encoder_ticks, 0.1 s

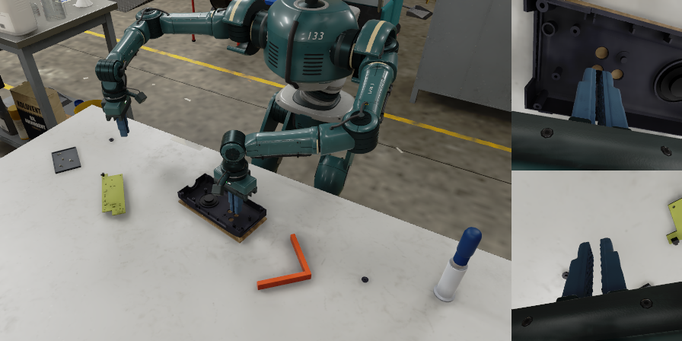R joints 80 73 -86 95 -93 85 -98, 442 -426 93, 0 1 -100, 87 49 0, 10. L joints 79 15 -92 77 -99 83 -126, 505 33 40, 1 0 -100, -15 -99 0, 5. Torso joints 330. Base. Camera 1179 497 854, -66 -39 -64, -51 86 0
2961,2879,1072,3129,990,3017,937,10,2952,2216,999,2920,920,2989,612,5,330,0,0,2048

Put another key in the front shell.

2948,2922,1080,3077,993,3007,911,10,2952,2216,999,2920,920,2989,612,0,330,0,0,2048
